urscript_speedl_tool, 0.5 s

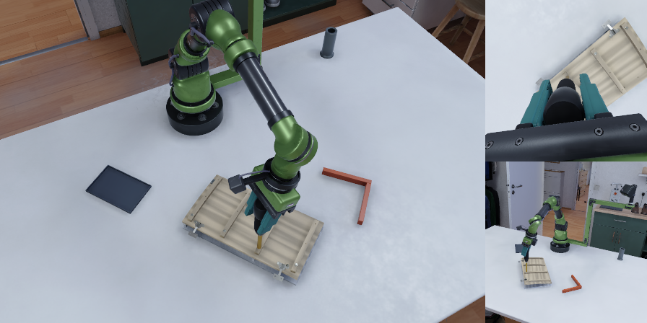R 29 773 416, -27 96 -13, -53 -3 85, 39. Camera 967, 0 81 59, 100 0 0

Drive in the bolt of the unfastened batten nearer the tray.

speedl(in_tool([-0.001, 0.000, 0.004, 0.00, 0.00, 0.00]), a=5)
rq_move(255)
